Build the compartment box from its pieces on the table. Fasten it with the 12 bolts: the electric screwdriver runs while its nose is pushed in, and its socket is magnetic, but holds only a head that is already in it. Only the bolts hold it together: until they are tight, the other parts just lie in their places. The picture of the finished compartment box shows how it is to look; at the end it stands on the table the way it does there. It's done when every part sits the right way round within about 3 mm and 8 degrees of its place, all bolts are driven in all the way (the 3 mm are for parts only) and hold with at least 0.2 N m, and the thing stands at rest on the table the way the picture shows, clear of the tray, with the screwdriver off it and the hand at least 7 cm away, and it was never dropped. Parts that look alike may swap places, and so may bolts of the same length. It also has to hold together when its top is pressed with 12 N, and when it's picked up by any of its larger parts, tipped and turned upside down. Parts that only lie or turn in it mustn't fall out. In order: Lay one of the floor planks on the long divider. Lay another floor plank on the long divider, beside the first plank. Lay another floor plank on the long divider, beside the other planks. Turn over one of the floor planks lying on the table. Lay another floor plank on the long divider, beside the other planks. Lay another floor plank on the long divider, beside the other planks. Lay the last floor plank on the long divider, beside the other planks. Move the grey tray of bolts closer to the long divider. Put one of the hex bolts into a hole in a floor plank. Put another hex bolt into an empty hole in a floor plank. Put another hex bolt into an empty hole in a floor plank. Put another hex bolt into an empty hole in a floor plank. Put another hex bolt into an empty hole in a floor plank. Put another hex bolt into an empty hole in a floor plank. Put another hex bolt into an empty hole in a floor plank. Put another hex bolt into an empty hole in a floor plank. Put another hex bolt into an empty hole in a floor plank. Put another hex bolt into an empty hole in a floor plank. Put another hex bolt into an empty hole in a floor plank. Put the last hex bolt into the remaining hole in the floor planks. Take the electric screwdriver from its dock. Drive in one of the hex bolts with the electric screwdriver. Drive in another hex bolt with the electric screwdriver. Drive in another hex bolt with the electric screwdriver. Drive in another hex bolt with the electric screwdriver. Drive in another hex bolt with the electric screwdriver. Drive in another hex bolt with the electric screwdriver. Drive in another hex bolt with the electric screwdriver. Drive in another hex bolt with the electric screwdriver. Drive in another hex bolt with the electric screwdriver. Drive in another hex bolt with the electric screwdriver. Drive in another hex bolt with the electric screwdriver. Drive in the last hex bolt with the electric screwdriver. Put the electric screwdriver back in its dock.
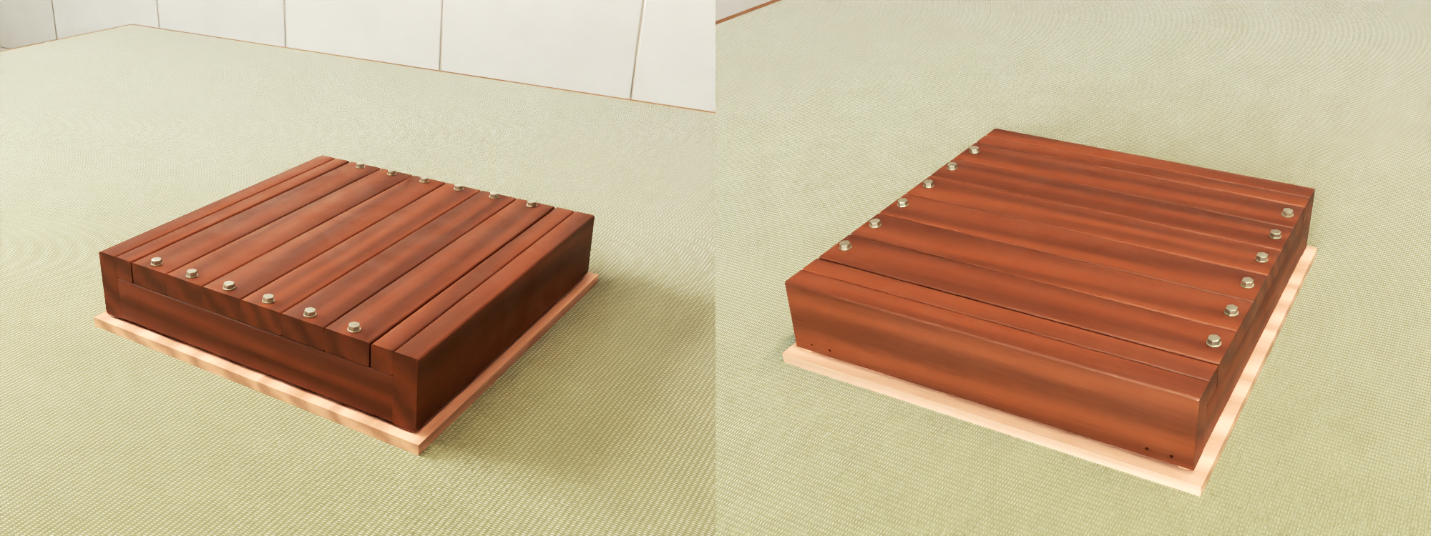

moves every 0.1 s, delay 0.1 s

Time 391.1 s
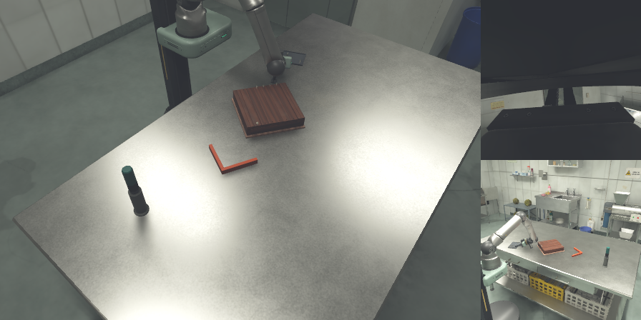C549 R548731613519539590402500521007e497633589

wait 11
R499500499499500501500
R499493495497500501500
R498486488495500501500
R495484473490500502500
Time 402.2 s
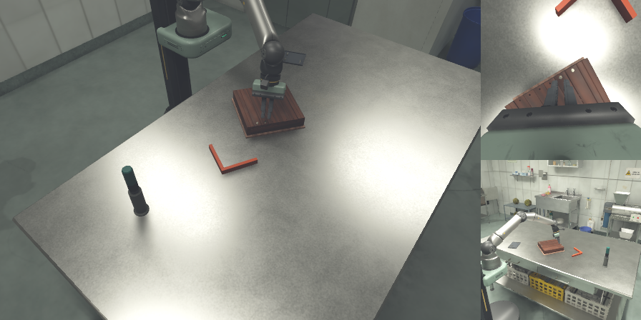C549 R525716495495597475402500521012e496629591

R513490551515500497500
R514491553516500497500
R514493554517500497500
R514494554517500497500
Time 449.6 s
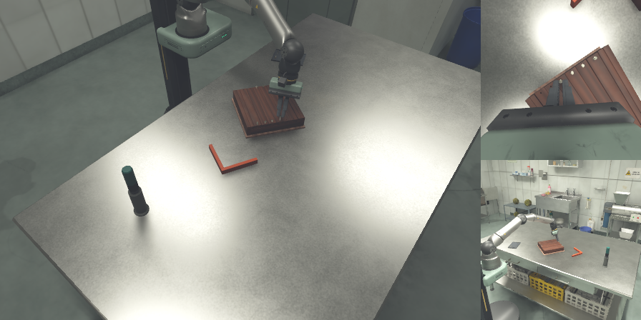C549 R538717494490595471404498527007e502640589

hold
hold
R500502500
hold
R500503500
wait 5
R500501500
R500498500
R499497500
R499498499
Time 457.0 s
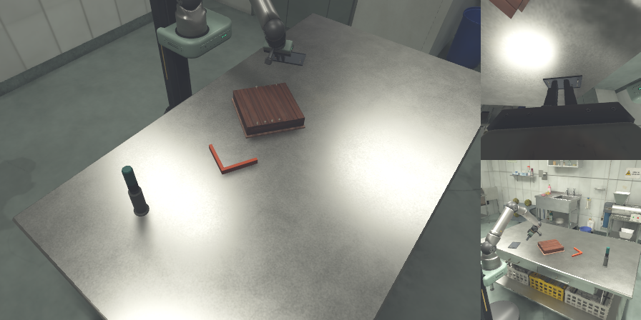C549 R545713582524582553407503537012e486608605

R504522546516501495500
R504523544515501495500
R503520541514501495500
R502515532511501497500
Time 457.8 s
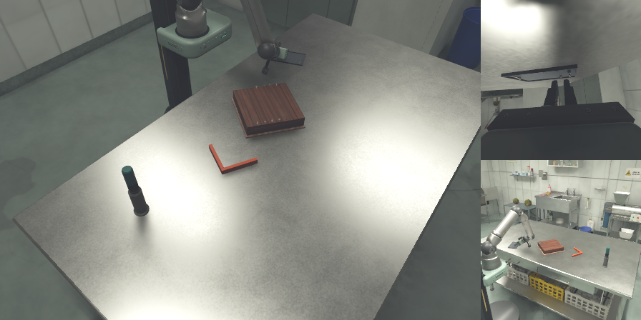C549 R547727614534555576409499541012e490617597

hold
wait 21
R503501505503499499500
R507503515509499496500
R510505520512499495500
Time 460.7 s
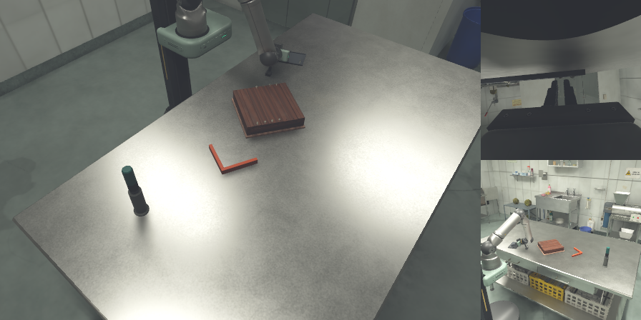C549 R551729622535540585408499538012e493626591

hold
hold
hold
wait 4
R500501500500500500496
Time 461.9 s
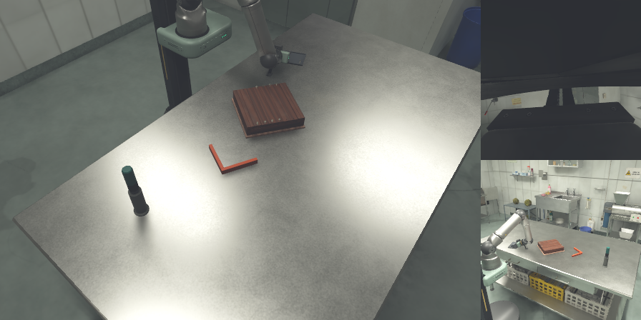C549 R552731623535539585408499538006e494628590

R500501500499500500508
hold
hold
hold
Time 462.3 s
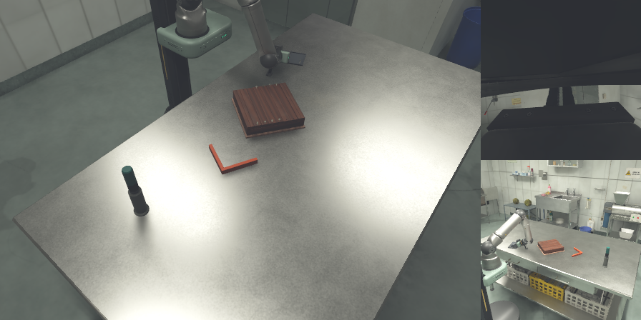C549 R552731623535539585408500538007e494628591

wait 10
R500496497499500501500
R499489492497500501500
R498484480492499500500
R498485463486498500500
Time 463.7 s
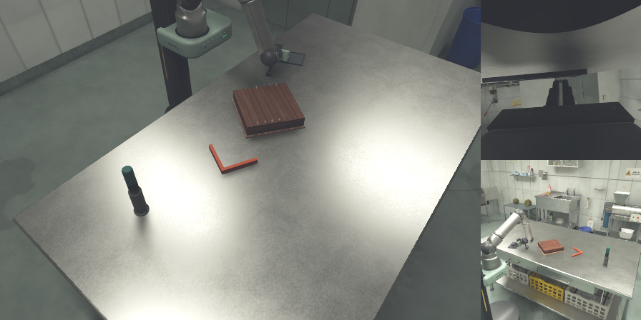C549 R551727618534545582407501538007e492623593

R498487452482497501500
R498488448481497501500
R497488447480497501500
R496489447480496502500
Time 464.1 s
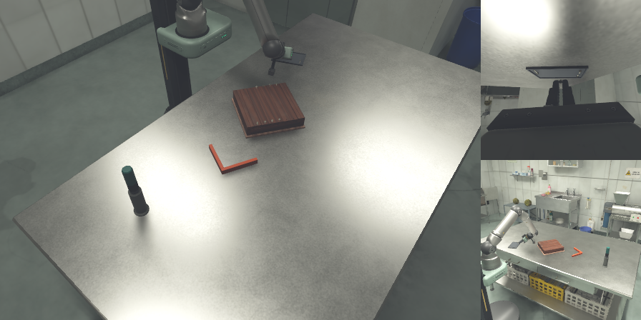C549 R550721596530567568406510532007e488615598

R497489447480496502490
R498490446480495502500
R497491445481495502500
R497494444481495503500
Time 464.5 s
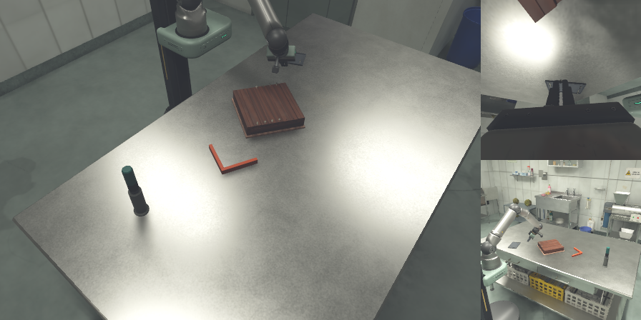C549 R549717575525583550404515522006e488613600

R497496443481495504500
R498497443480495504500
R497497443480494504500
R496497443481494504500
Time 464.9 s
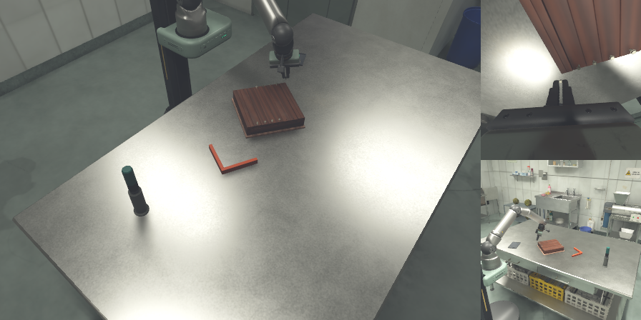C549 R547715546515596522401514508006e492617599

R497497443481494505500
R497498443481494505500
R496498443482494506500
R496498442482494506500
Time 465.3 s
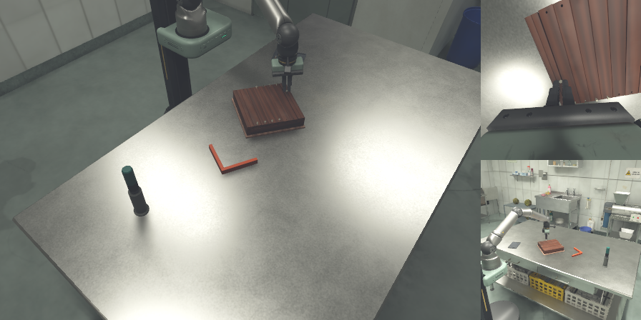C549 R546713524508600499400508498006e495622596

R497499444482494506500
R496498446482495506500
R497503457486496505500
R499511477492497503500
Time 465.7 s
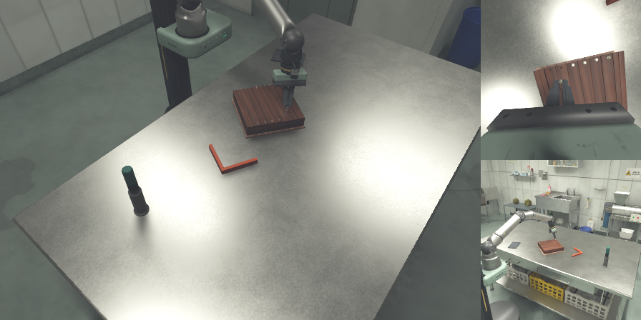C549 R544712500500596474401497489006e499632591

R500513491
R500507498499500501500
hold
R500501501500500500500
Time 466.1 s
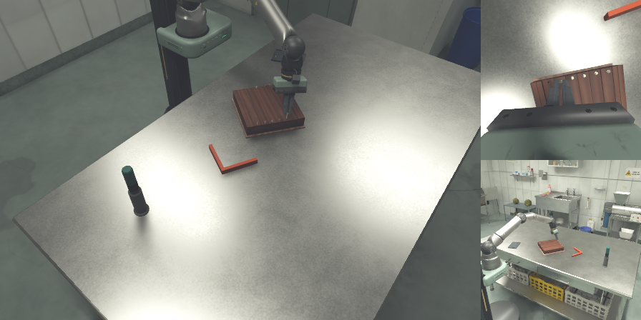C549 R544715496498595469401494487006e501637589

hold
hold
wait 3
R500502500
R500503500
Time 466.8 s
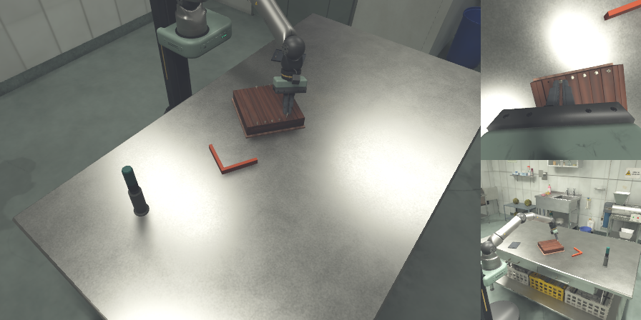C549 R544715496498595469401494487006e501637589

R501504501
R501505501
R500504500
R500502500
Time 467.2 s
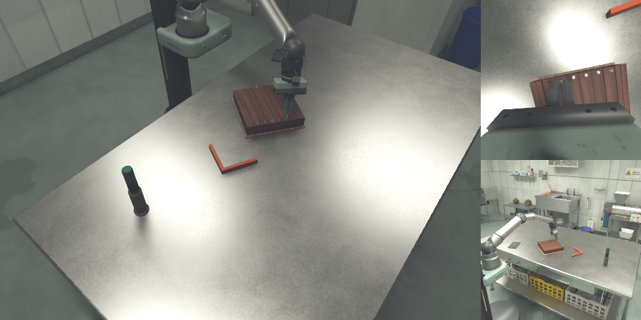C549 R544717496498595469401494487006e501637589

R500502500
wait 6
R500503500
hold
hold
hold
hold
hold
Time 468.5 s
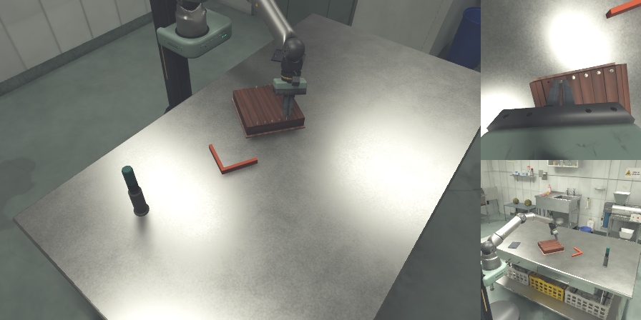C549 R544718496498595469401494487006e501637589

R499498500
R500494500
R500495500
R500498499
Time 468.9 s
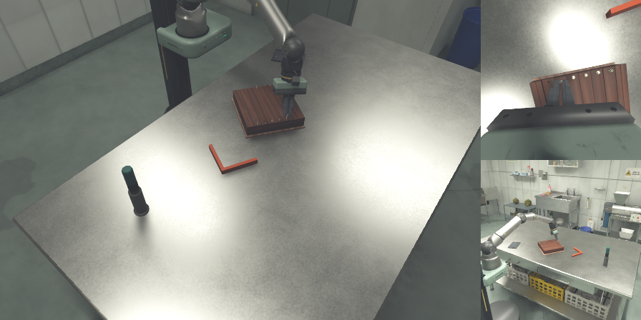C549 R544717496498595469401494487006e501637589

R500501499
R499503499
R500504500
R500503500
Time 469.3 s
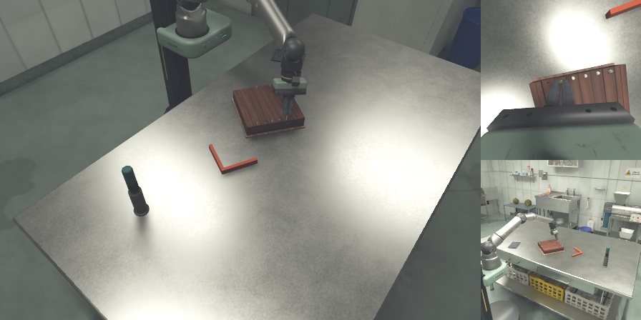C549 R544717496498595469401494487006e501638589

hold
hold
hold
hold
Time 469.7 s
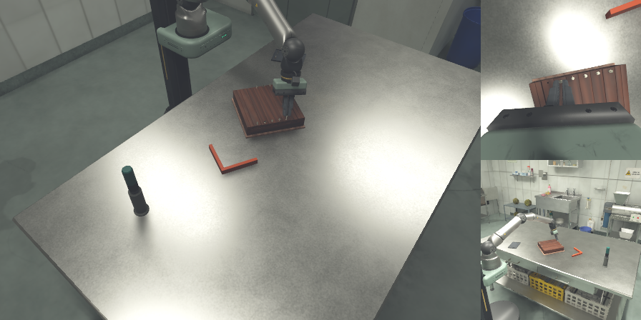C549 R544717496498595469401494487006e501638589

hold
hold
R500499500
R500497500
R500497500
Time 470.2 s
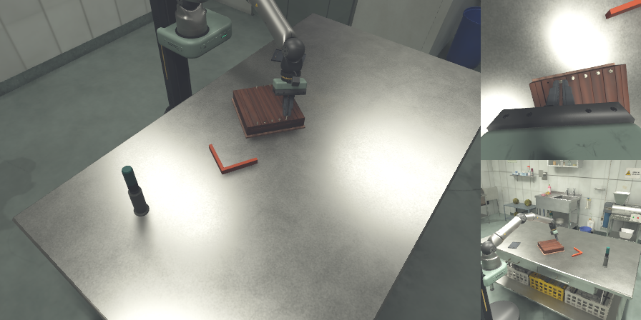C549 R544717496498595469401494487006e501637589

hold
R500503500
R500504501
R500504500
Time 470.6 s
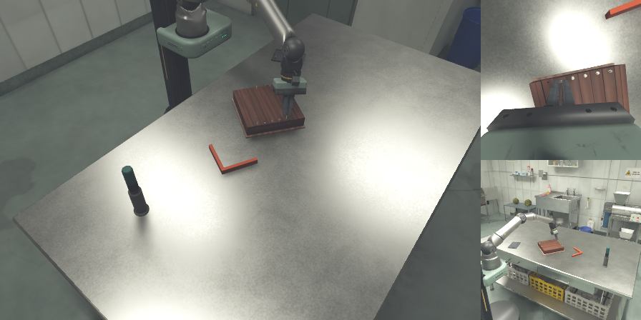C549 R544717496498595469401494487006e501637589

hold
hold
hold
hold
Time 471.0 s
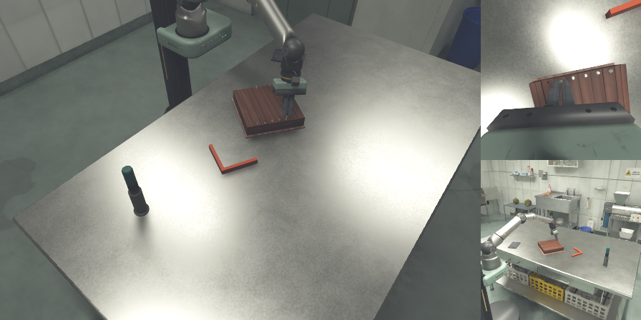C549 R544717496498595469401494487006e501637589

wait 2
R501501500
R500498500
R500497500
hold
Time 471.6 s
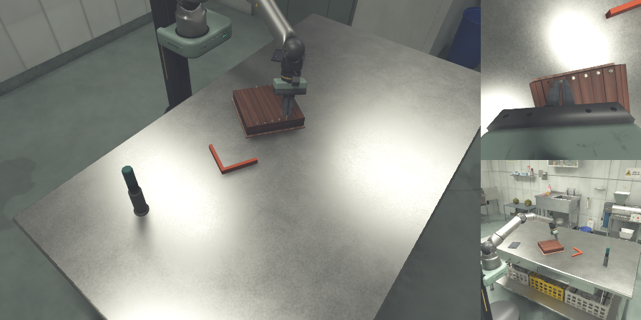C549 R544717496498595469401494487006e501637589

R501501499
R501503499
R500503500
R500502500
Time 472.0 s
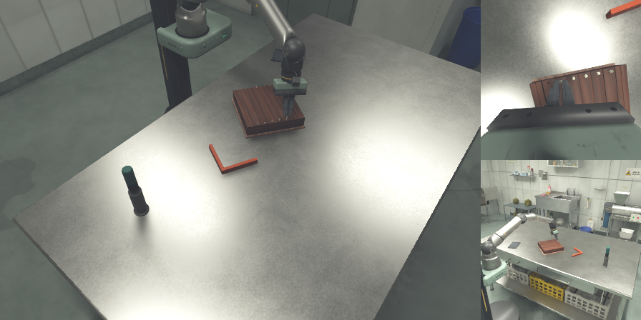C549 R544717496498595469401494487006e501638589

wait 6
R500503500
R500504500
hold
hold
hold
hold
hold
R500503500
R500500500
R500498501
hold
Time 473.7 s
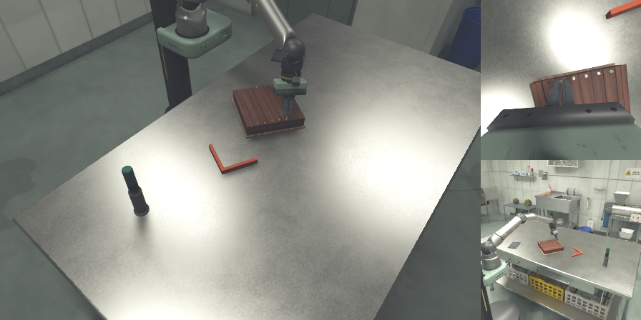C549 R544717496498595469401494487006e501638589

R499499501
R499502501
R500503501
R501503500
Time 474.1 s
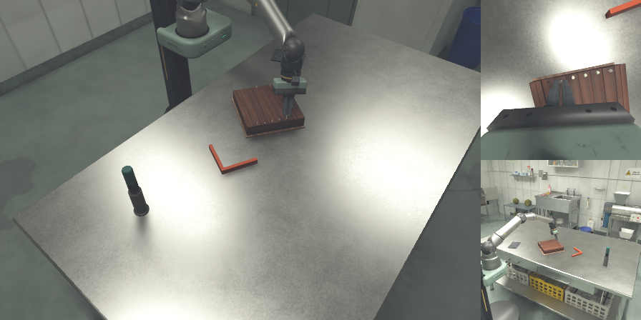C549 R544717496498595469401494487006e501637589

hold
hold
hold
hold
hold
R500503500
hold
R500504500
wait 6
R500503500
R500497504502500499500
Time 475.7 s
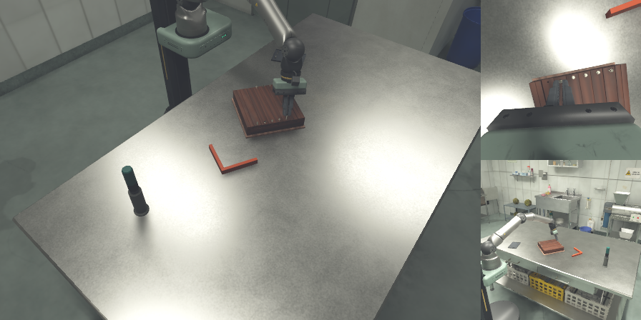C549 R544717496498595469401494487006e501637590

R500489511504501499500
R501486527508503497500
R504492546514505494500
R504496555517505493500
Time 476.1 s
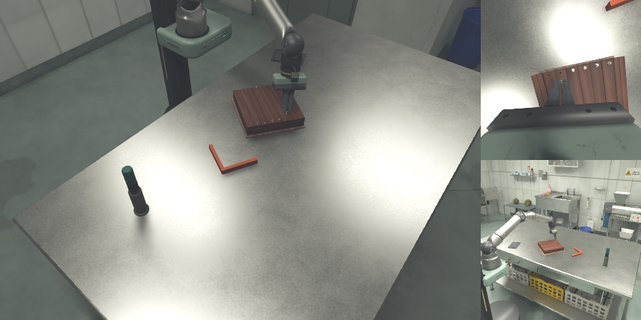C549 R544714505501597478400499490006e498629593

R505497558518506494500
R504497559519506494500
R504497560519506494500
R503497560519506495500
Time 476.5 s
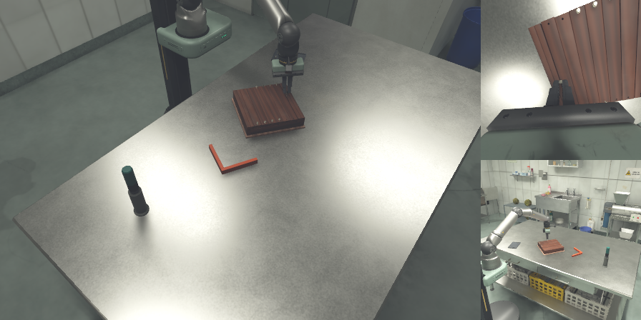C549 R546713527509600500400509499006e495621597

R504497560520506495500
R504498558520506495500
R503498558520505496500e494489507
R504499559520505497500
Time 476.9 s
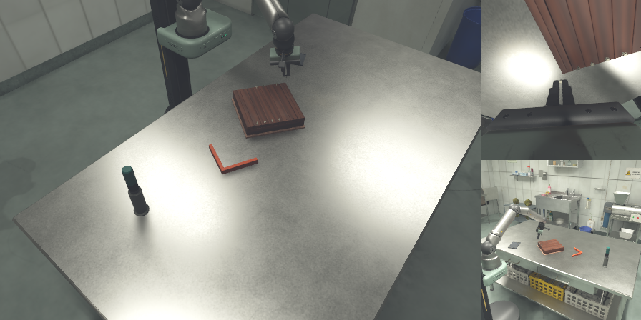C549 R548711556519594530402515513006e489612602

R505501558520505497500
R503504557520505497500
R503507558521505497500
R503512556521505498500
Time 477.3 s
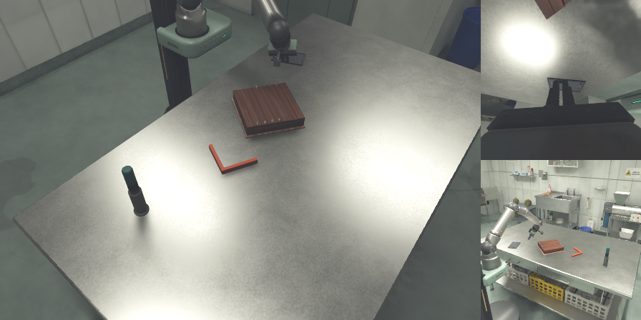C549 R549712579525582551404514524006e487610604

R502516554521504498500
R502519552520504498500
R503521550520504499500
R502521547519503499500
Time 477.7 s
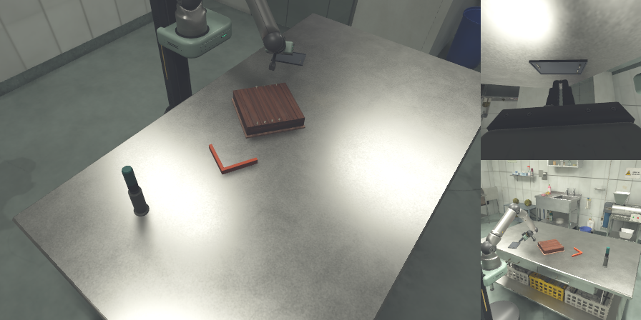C549 R551719603531562572406508534006e488613600

R502520542517502499500
R501516531512501499500
R501512517507501500500
R500510507
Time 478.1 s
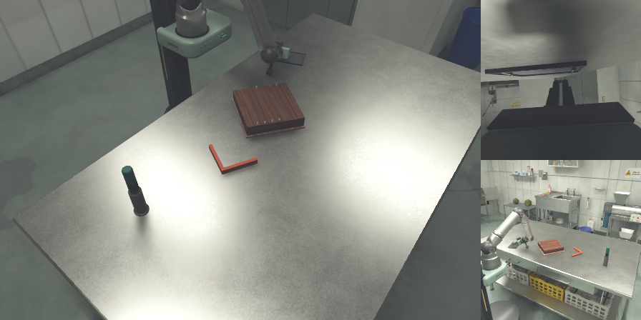C549 R552728622535541584407500538006e494625593

R500510502501500500500
R500507500
hold
hold
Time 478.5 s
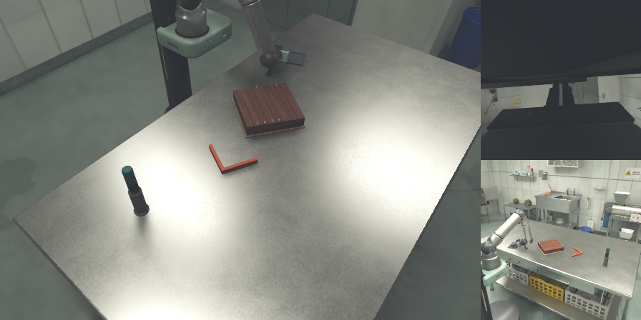C549 R552731623535540585408499538006e495627591

hold
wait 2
R500500500500500500515
R500500500500500500504
hold
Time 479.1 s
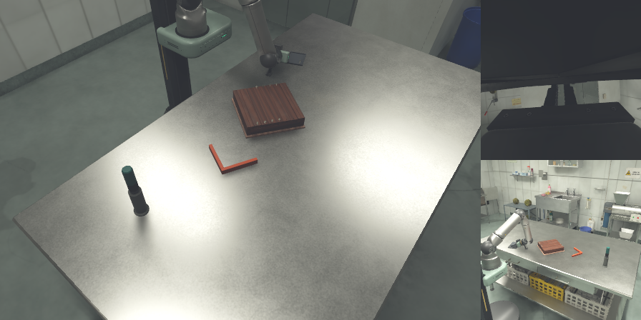C549 R552731623535540585408499538020e495627591

hold
R500497499
R499491498499500501500
R497488493496500502504
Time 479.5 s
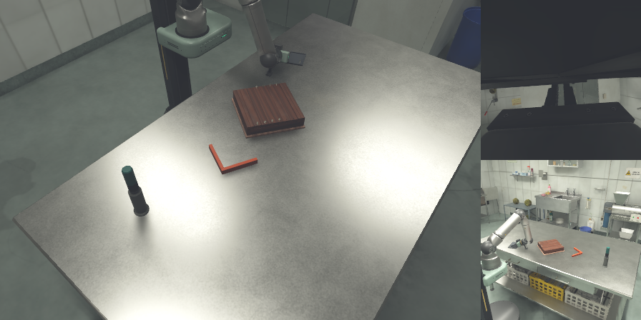C549 R551730623535540585408499538010e494625592

R494491484492500503500
R492496479491500504500
R492499481491500503500
R495501487493500503500
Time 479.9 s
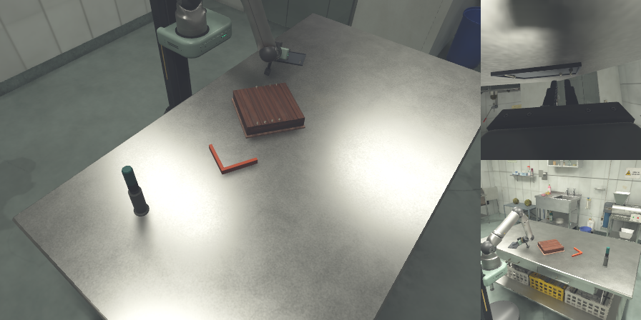C549 R549727616533551580408499539014e491619596

R498500494
hold
hold
hold
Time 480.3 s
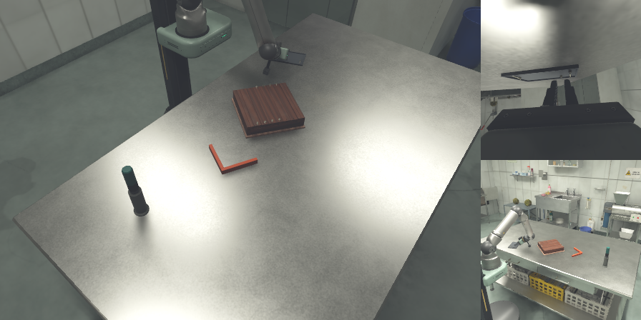C549 R548727613532555577408499539014e491618597

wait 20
R502501506503499498500
R507503518509498496500
R509505522512497496500
R508506518509498497500
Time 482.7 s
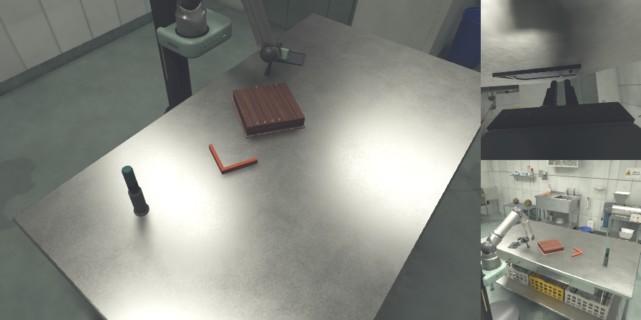C549 R550728618532547582407499536014e492621595

R505507512505499497500
R502509507
R501508503501500500500
hold
